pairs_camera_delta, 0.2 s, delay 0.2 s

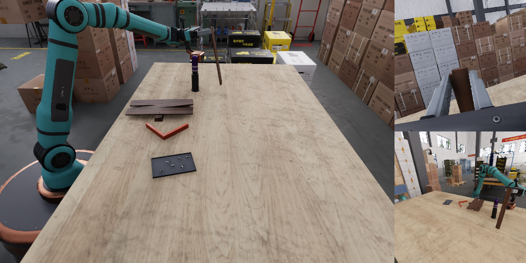R 67 -516 1200, 89 4 -45, -40 53 -75, 28. Base. Camera 572, -1 -82 -58

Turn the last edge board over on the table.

position x=-65 y=+8 z=+39 rotation rx=+0.3 ry=-0.7 rz=+0.2 grip=-3 | base forward=+0 left=+0 turn_left=+0.0
